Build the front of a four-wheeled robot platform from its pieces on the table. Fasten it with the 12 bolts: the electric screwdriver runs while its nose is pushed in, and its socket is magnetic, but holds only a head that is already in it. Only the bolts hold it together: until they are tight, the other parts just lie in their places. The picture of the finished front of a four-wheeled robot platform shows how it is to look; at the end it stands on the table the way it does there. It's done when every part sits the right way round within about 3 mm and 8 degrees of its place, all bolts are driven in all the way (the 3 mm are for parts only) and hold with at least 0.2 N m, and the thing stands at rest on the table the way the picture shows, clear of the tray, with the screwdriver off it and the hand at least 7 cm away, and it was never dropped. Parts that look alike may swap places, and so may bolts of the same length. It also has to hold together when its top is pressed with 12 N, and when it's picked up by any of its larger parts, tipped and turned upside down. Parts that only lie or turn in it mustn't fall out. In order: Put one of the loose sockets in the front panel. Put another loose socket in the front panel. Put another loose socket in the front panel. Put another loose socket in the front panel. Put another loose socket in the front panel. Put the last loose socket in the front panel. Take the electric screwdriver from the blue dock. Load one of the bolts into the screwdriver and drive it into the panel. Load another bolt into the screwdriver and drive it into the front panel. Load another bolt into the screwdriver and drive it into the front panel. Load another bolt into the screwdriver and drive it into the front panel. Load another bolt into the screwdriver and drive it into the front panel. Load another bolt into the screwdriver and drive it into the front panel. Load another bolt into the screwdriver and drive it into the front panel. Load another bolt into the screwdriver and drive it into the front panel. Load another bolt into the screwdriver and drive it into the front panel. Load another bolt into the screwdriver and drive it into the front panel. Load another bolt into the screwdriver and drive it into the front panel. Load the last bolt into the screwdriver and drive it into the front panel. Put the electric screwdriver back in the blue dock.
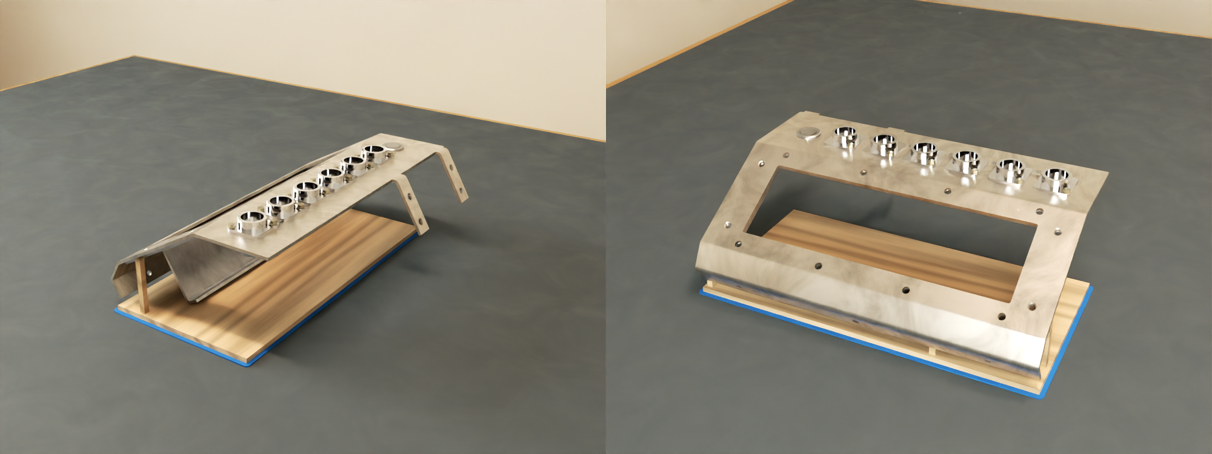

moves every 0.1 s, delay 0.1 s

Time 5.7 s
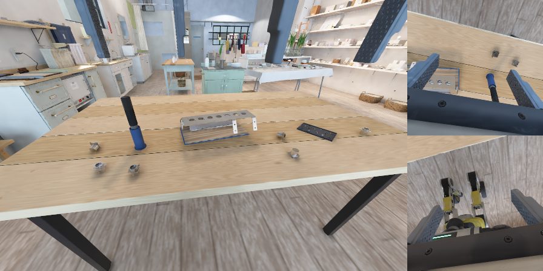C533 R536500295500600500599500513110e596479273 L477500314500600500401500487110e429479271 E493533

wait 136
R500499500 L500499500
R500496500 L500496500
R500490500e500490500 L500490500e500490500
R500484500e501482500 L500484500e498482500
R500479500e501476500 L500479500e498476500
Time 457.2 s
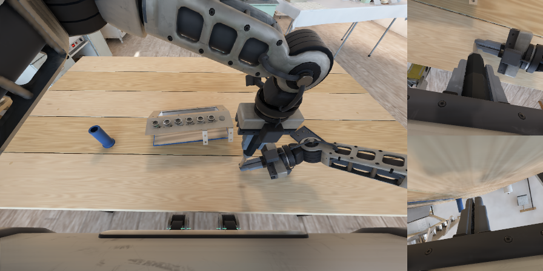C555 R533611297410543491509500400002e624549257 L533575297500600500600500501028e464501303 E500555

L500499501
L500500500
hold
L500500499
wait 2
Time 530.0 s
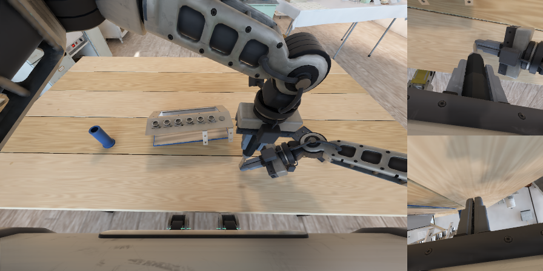C555 R534612297418557492509500400001e625549255 L533576297500600500600500491028e464499303 E500555

hold
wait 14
R500501500500500500514
R500501500500500500512
hold
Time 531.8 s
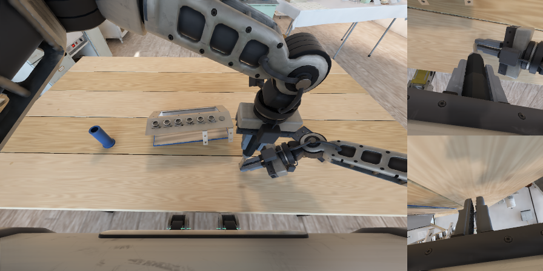C555 R534612297418557492509500400016e625549255 L533576297500600500600500491028e464499303 E500555

hold
hold
R507499501 L500495500
R517499502500500499495 L500490499
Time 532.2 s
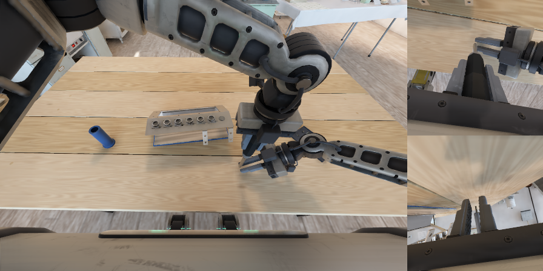C555 R534612297418557492509500400014e625549255 L533576297500600500600500491028e464499303 E500555

R526500505498502499500 L500482499500499500500
R529500508495504498500 L500475499
R527500510488510495500 L499465501500498500500
R523499511481516493500 L496457503500496500500
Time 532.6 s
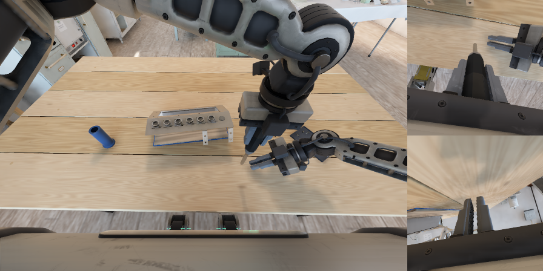C555 R545612299420559493505494400007e627546252 L533567297500600500600500492028e463496302 E500555

R519498511477519492500 L486459511500495500500
R517499512476520491500 L474468521500495500500
R515499513477521491500 L465482530500495500500
R515498512477522491500 L460493533500495500500
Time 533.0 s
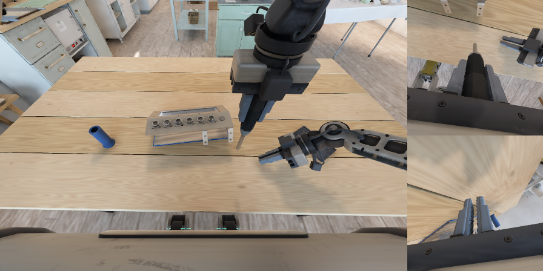C555 R553611304426566494475463411007e627542253 L525552303500600500600500499028e455489300 E500555

R515498511478523491500 L458499534500495500500
R513498510479523491500 L457500535500495501500
R512498510480524491500 L457500536500496501500
R512499510480525492500 L457500536500496500500
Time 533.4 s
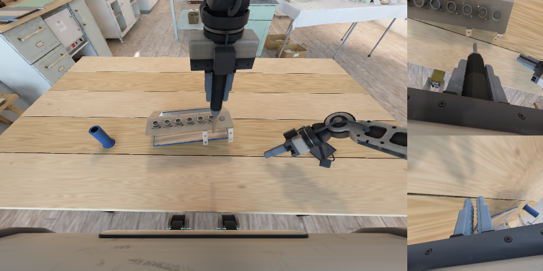C555 R559610309433574495442444440007e628540254 L507551318500600500600500507028e439491301 E500555

R513499510480525492500 L458499533500496500500
R513499510481525492500 L461499530500496500500
R513499509482526492500 L469500525
R513499509483527492500 L478502519
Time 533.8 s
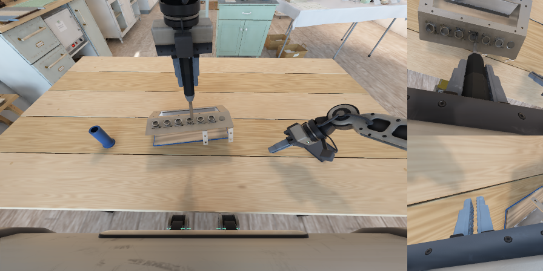C555 R565610313441581497421441483007e628539255 L490551332500600500599500512028e426494300 E500555

R513499509483527492500 L488505511501499501500
R513499509484527492500 L495508505
R513499509485528492500e499495506 L499507501
R513499509485528493500 L500504500
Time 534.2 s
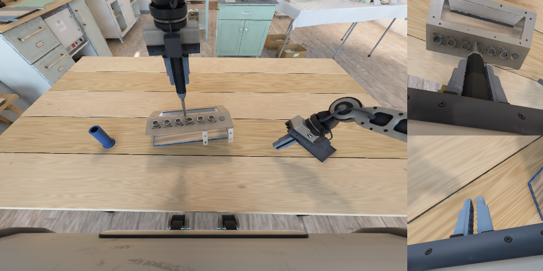C555 R570610317450587498417453529007e627538257 L485554336500600500599500513028e423496300 E500555

R512498509486529493500
R512499509487529493500 L500500499
R512499509488529493500 L500500499
R513498509488530493500
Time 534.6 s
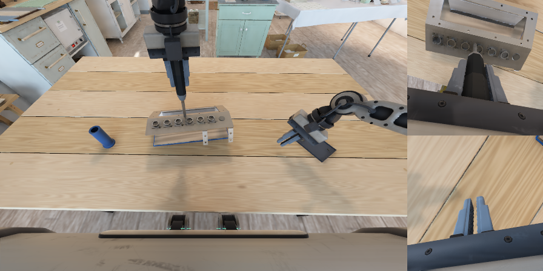C555 R576609322460592500438473574007e627536259 L485555336500600501599500513028e422497300 E500555

R513498509489530493500
R513498509490530493500
R513498510490530493500
R513498510491531493500
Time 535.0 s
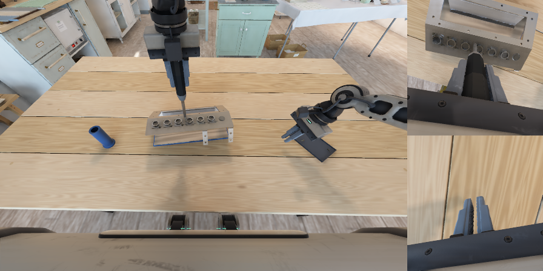C555 R581608325469595501470489595007e626536261 L485556336500600500599500513028e422497300 E500555

R513498510492531493500
R514498510493531494500
R514498511494532494500
R515498511495532494500
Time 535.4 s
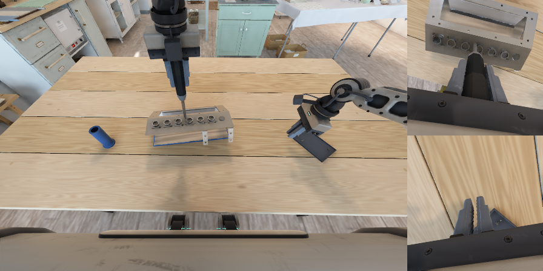C555 R588607330480598502521502598007e625536264 L485556336500600500599500513028e422497300 E500555

R515497511496531494500e498496507
R516497511496532494500
R516497512497532494500
R517497512498531494500
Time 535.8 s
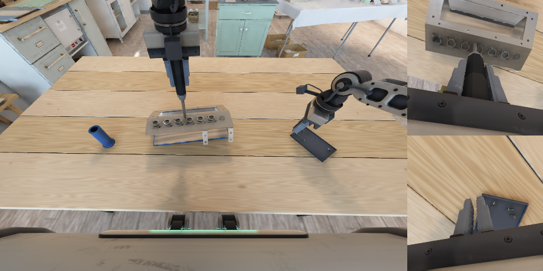C555 R594606335489599503559504581007e624535266 L485555336500600500599500513028e422497300 E500555

R516502511499526495500
R513508510500520496500
R508514507500511498500
R504517504500504499500
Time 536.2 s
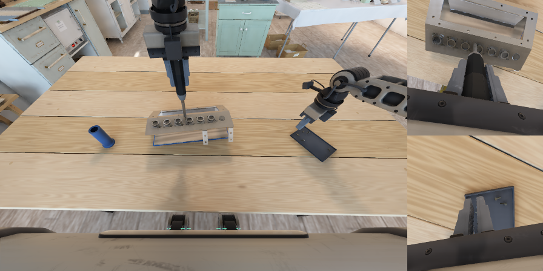C555 R600608339497600504583500555007e623536269 L485555336500600500599500513028e422497300 E500555

R501513501
R500506500 L500499500
hold
hold
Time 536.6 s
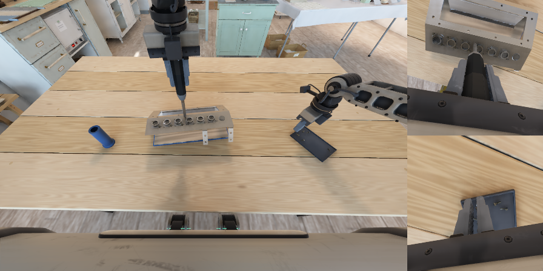C555 R600612340498600504584500554007e621538271 L485555336500600500599500513028e422497300 E500555

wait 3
L501501500
L501501500500500499500
L500501500
L500501500
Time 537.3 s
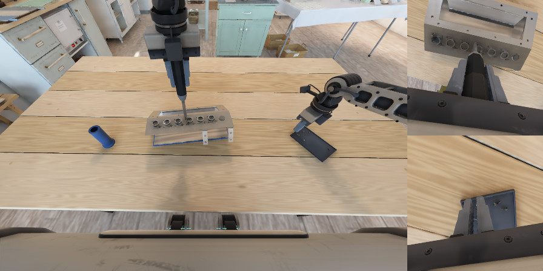C555 R600612340498600504584500554007e621538271 L485556336500600500599500513028e422497300 E500555

L500502500
L500502500
hold
hold
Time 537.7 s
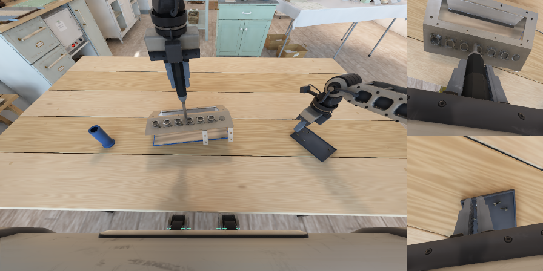C555 R600612340498600504584500554007e621538271 L485557336500600500599499513028e422497300 E500555

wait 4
L500500500e502497499
L500502499
hold
R500499500 L500501500
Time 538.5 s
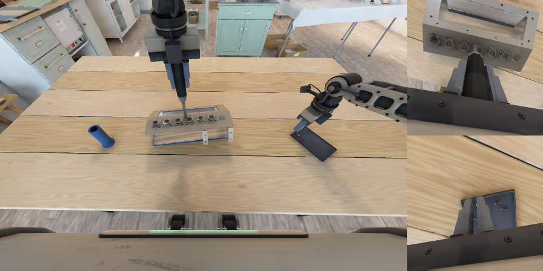C555 R600612340498600504584500554007e621538271 L485557336500600500599499513028e422497300 E500555

hold
hold
L500500500
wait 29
L500502500
L500504500
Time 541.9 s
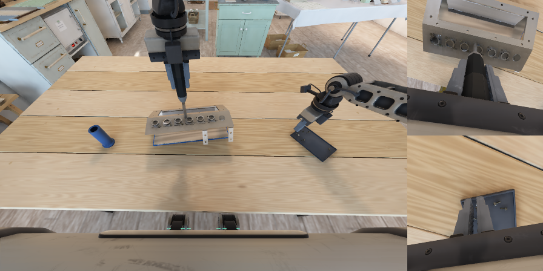C555 R600612340498600504584500554007e621537271 L485557336501600500599499513028e422497300 E500555

L500505500
L500506500
L501505500499500500500
hold
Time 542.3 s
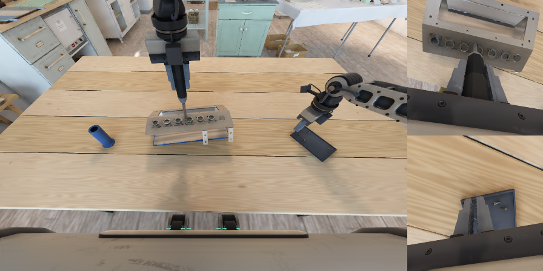C555 R600612340498600505584500554007e621537271 L485558336500600501599500513028e422497300 E500555

R500502499502500502500 L500505500
R501503499505499504500
R501503498508499505500 L500504499500500500500
R501503499510499506500
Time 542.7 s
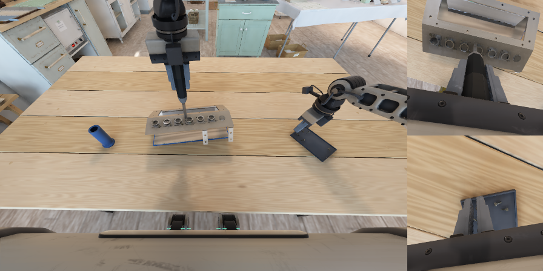C555 R601612339494599509584500555007e623537269 L485558336500600500599500513028e423497300 E500555

R500503499511499508500 L500504500
R500503500512498509500
R501503499511498508500
R501502499510499506500
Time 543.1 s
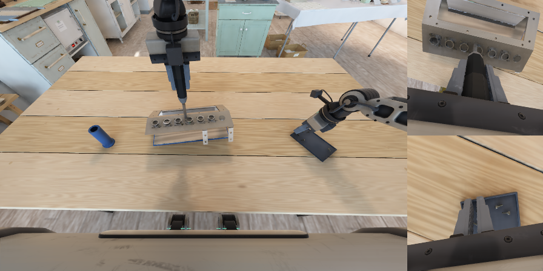C555 R601614339481594527582500557007e627536259 L485558336500600500599500513028e423497300 E500555

R501502499508500505500 L500505500
R501502499505499504500
R501503500
R500504500
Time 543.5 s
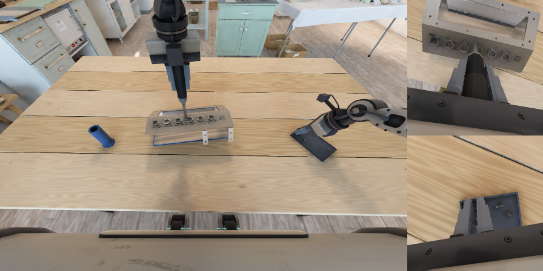C555 R601615338476591534582500558007e628536255 L485558336500600500599500513028e423497300 E500555

R499504500500500500500
R500504500
R500504501
R500504501
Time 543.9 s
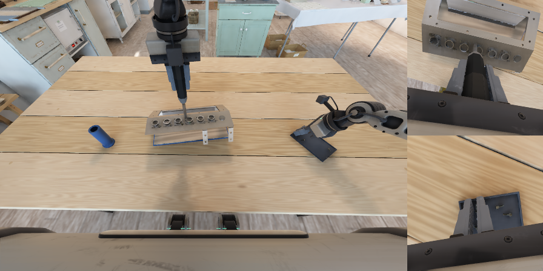C555 R601616338476591534582500558007e628536256 L485558336500600500599500513028e423497300 E500555

L500505500
hold
hold
R500503500500500500493
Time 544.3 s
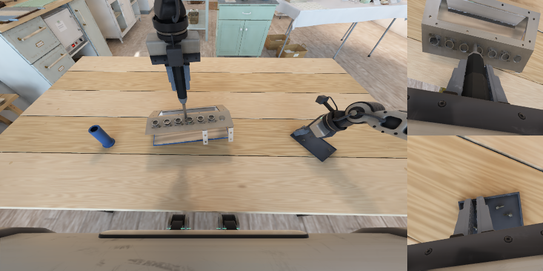C555 R601616339476591534582500558007e628536256 L485559336500600500599500513028e423497301 E500555

hold
hold
L500505500
hold
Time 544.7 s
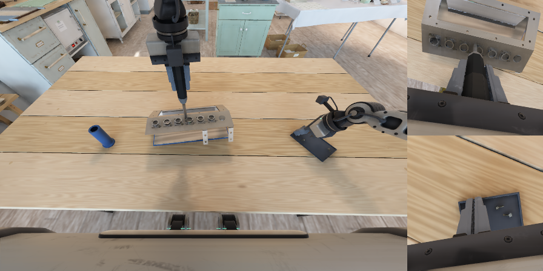C555 R601616339476590535582500558002e628536256 L485559336500600500599500513028e423497300 E500555

hold
R500502500
R500497500
R500492500
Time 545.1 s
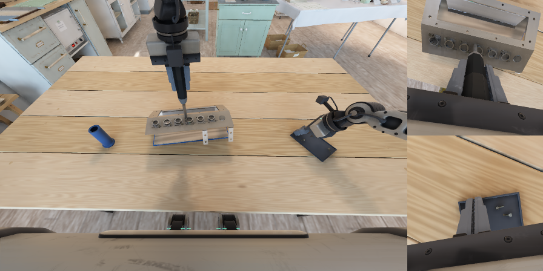C555 R601616338476591534582500558002e628536256 L485559336500600500599500514028e423498300 E500555

R500488501
R499488501
hold
R500498500
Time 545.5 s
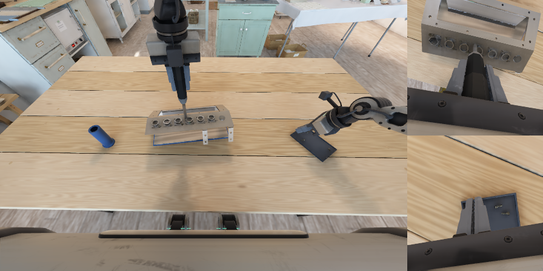C555 R601612339476591535582500558002e629535255 L485559336500600500599500513028e423498300 E500555

L500503500
L500501500
L500499500
L500499500
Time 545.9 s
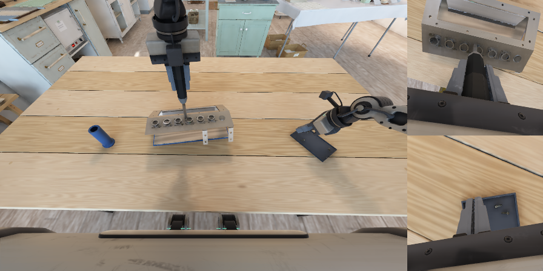C555 R601612339476591534582500558002e629535254 L485558336500600500599500513028e423497300 E500555

hold
hold
hold
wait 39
R499497499
